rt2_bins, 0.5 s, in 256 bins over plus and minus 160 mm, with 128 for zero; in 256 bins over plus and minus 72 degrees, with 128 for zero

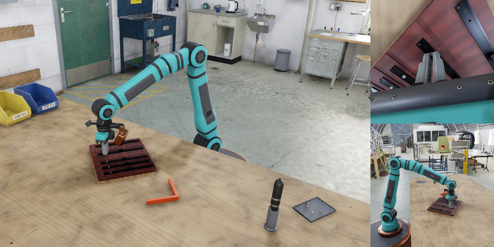R 694 -230 38, -2 -4 -100, -90 -43 3, 6. Base. Camera 1670 808 858, -77 -47 -43, -54 84 5

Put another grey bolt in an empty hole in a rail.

0 133 127 128 128 129 37 241 128 128 128
